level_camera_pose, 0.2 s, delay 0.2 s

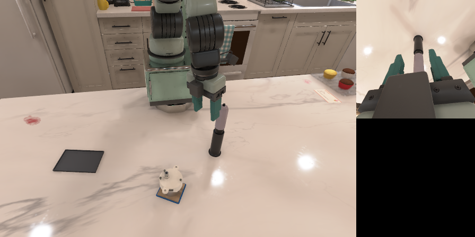R 90 357 474, 13 99 6, -68 5 74, 55. Camera 596, 1 63 77, 100 -2 0
R522589368513599506432505574055

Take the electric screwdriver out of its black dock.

R537584380501600500424500565055
